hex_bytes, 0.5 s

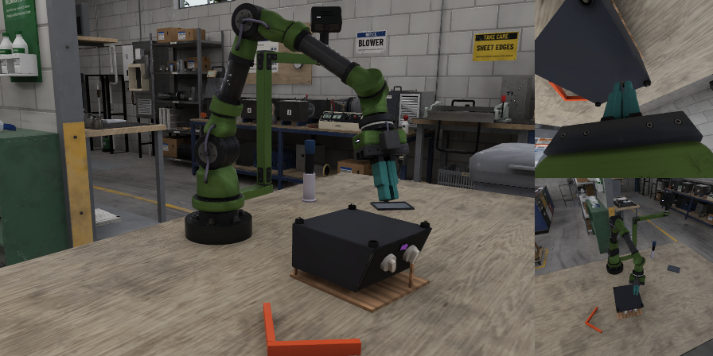R 232 210 879, 12 93 -36, 95 0 31, 6. Camera 378, 0 20 98, 100 0 0

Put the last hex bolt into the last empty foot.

6AA5FA8709AB809C3DECC
